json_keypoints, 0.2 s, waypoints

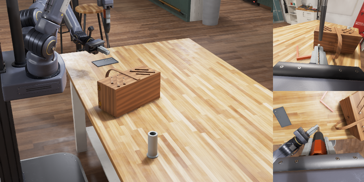R 440 80 1121, 0 0 -100, 0 -100 0, 32. L 435 90 936, 49 -85 -18, -87 -50 0, 2. Base. Camera -83 -1859 1673, 30 85 -44, 94 -34 -1
{"right": {"points": [439.2, 80.0, 1241.1, 439.7, 105.5, 1121.0, 439.7, 53.9, 1121.2]}, "left": {"points": [375.8, 191.9, 957.2, 425.5, 84.2, 936.0, 444.3, 95.1, 936.0]}, "base": [0.0, 0.0, 0.000]}

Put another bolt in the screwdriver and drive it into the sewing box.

{"right": {"points": [439.8, 79.2, 1242.4, 440.6, 89.7, 1122.4, 440.6, 69.0, 1122.4]}, "left": {"points": [373.9, 192.6, 969.3, 424.2, 85.3, 948.0, 441.8, 95.4, 948.0]}, "base": [0.0, -0.1, 0.000]}
